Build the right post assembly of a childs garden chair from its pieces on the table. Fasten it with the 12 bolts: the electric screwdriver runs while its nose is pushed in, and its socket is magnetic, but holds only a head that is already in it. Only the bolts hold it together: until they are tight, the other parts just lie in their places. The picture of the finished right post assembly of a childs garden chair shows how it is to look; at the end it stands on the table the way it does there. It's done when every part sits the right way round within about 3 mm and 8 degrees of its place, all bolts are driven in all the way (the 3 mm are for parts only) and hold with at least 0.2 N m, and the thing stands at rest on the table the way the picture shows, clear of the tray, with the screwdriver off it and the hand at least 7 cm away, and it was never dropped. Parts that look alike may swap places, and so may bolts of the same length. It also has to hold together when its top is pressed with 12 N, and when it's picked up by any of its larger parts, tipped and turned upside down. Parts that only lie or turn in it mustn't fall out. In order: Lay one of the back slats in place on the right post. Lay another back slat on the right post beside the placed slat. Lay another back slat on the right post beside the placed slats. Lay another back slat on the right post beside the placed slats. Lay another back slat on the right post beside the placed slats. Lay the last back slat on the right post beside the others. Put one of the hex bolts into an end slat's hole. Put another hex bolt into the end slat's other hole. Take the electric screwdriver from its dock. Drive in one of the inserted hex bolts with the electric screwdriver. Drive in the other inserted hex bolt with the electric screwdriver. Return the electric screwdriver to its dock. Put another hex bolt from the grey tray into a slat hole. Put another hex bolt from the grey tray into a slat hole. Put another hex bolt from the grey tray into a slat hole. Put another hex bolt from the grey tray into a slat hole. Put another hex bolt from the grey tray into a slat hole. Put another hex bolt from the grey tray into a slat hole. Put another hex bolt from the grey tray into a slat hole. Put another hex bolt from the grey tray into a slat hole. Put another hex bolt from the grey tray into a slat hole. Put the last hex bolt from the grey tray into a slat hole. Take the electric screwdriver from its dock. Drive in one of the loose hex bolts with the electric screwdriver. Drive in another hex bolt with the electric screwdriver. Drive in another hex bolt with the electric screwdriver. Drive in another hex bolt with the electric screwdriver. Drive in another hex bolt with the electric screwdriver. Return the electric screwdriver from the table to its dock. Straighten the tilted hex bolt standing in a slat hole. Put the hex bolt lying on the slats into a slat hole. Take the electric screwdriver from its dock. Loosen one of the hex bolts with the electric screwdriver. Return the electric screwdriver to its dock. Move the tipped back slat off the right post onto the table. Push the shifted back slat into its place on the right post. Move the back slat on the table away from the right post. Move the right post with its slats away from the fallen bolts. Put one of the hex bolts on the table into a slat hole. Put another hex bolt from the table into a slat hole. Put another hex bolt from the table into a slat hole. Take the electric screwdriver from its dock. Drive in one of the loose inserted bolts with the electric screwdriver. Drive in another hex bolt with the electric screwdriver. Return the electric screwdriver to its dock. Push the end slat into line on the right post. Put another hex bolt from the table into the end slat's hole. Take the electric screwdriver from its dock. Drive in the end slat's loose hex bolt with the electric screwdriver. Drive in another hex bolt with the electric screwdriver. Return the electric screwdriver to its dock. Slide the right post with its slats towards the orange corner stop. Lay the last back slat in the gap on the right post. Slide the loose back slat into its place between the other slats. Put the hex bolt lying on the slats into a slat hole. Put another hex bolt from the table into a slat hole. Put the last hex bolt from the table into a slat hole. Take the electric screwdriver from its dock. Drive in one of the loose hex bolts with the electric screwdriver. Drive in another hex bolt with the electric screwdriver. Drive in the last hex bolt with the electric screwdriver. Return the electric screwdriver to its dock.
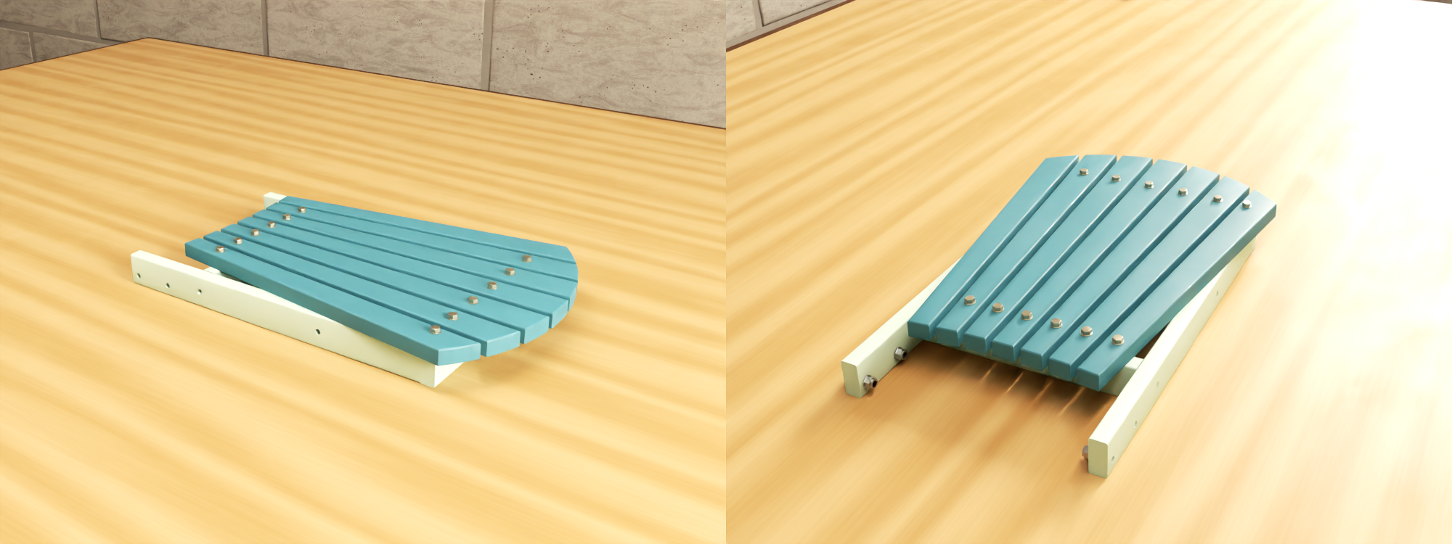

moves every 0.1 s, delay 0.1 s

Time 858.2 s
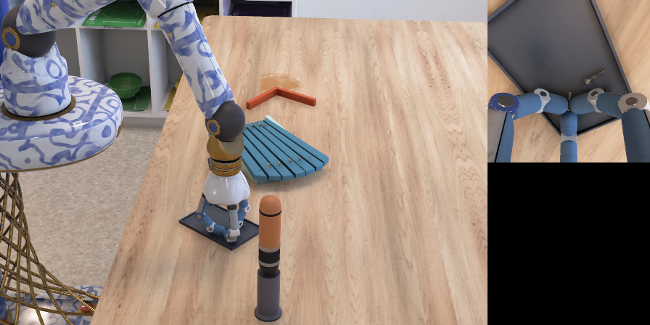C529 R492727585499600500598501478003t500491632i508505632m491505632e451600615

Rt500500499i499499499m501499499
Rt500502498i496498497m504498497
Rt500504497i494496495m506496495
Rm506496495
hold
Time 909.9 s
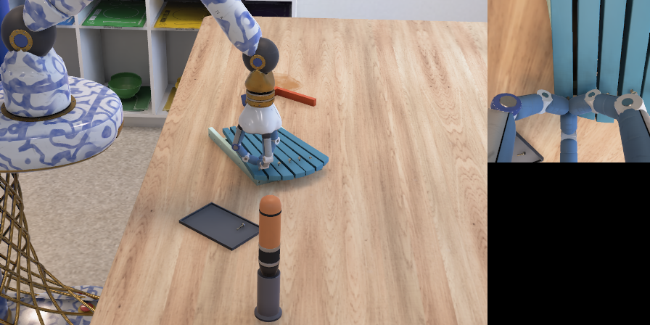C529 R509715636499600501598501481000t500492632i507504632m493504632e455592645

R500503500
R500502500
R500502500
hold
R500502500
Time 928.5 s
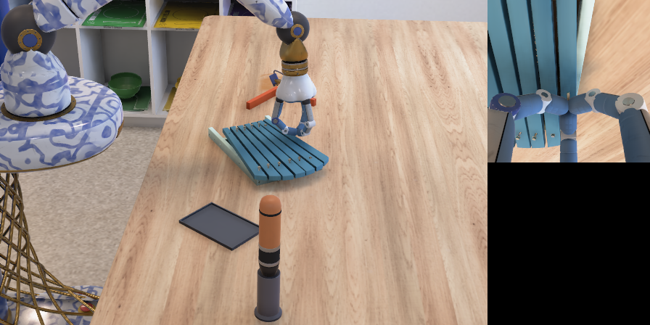C529 R532715671507599488600494503001t500491632i508503632m493504632e462606670

hold
hold
Rm503498499
hold
R500499500
hold
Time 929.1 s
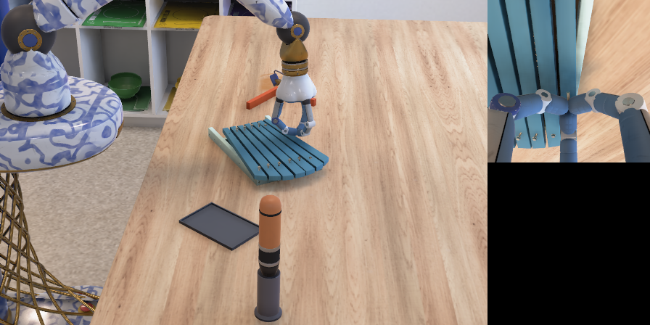C529 R532715671507599488600494502001t500491632i508503632m493504632e462606670

hold
Rt500504497
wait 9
Rt500505497i494497495m504498498
R496503498t500505496i493496494m504497497
R493507497500501500500m505497497
R493507497
R495505498
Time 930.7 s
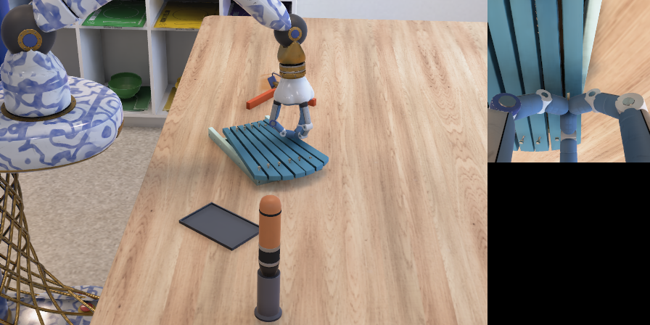C529 R531716670507599488600494502001t500491632i508503632m493504632e461605670

R498503498
R499502499
hold
R500501501t500504497i495497496m504498498
Rt500501499i498499499m501499499
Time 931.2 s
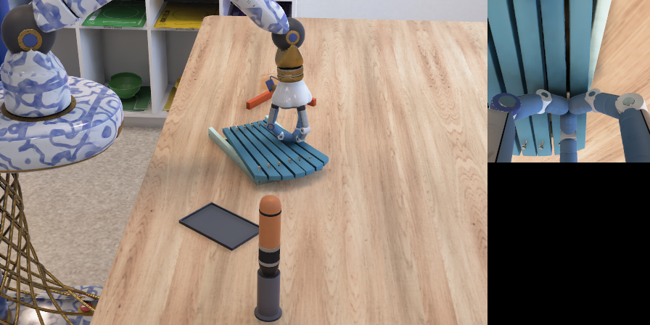C529 R530718670507599488600494501001t500491632i508503632m493504632e462605670

R500500500t500499500i501500500m499500500
Rt500498500i501501500m499501500
Rt500498500i502501500m498501500
Rt500496500i504503500m495503500
hold
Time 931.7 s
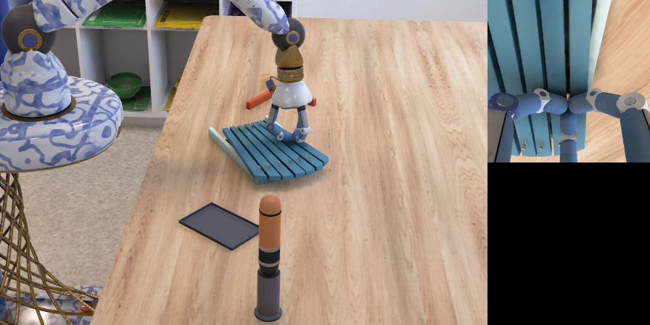C529 R530718670507599488600494501005t500489632i510505632m491505632e462606670

Rt500497500
R500500500501501500500
R500501500507501504500i501501500
R500501500513502507500
R500501499511513504500
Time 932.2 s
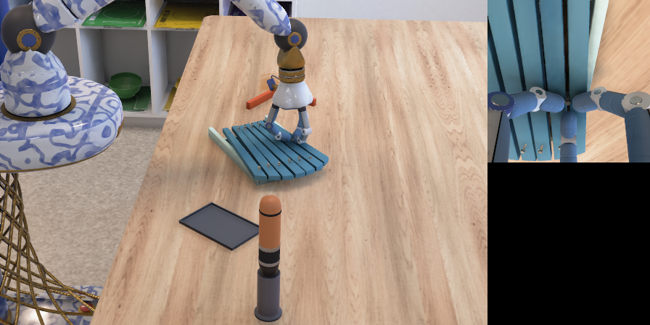C529 R530718670503600493600497500012t500486632i512507632m488507632e462606668

R500500500505526501500
R500499501501533500500
R500500500501529500500
R500500500500501500500
R500500500500472500500
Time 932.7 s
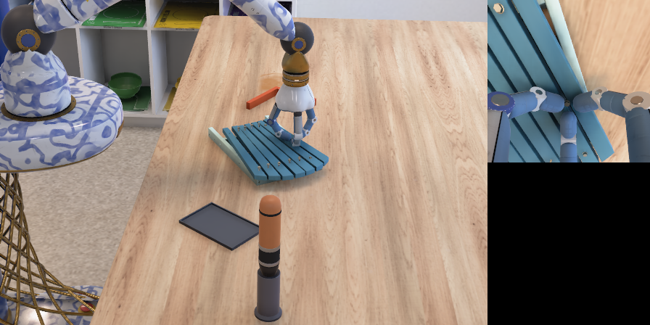C529 R530719670499600500591501460012t500486632i512507632m488507632e464608665

R500500500500456500500
R500500500500453500500
R500499500500453500500
R500499500500460500500
R500499499500493500500
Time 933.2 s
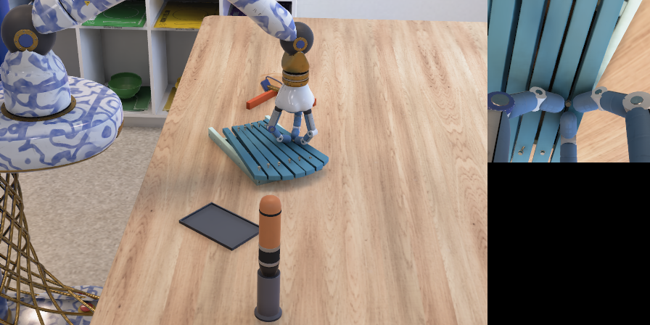C529 R530718670500600500591501541012t500486632i512507632m488507632e465608659

R500500500500526500500
R500500501500534500500
R500500500500526500500
R500499499500513500500
hold
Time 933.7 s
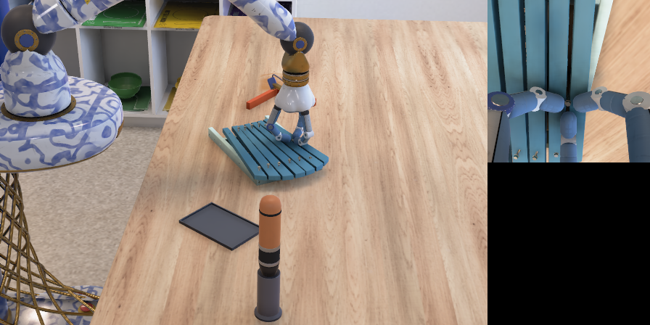C529 R530718670499600500600501504012t500486632i512507632m488507632e464608662

R500500500500501500500
Rt500503500i498499500m502499500
Rt500505500i496498500m504498500
hold
Rt500504500i496498500m504498500
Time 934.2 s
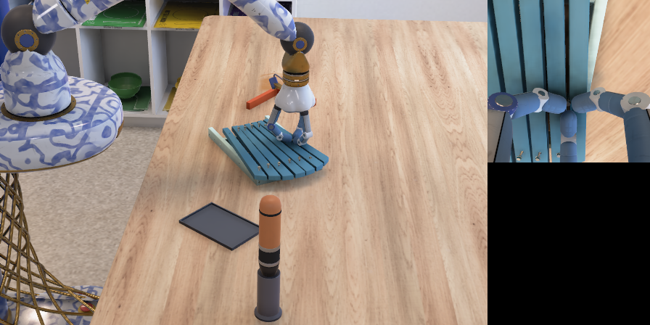C529 R530719670499600500600501502005t500490632i510506632m490505632e464608662

Rt500504500i496498500m504498500
Rt500504500i496498500m504498500
Rt500499500i496497500m500500501
Rt500501498i498498497m503498497
R500500501t500503497i497498496m505497496
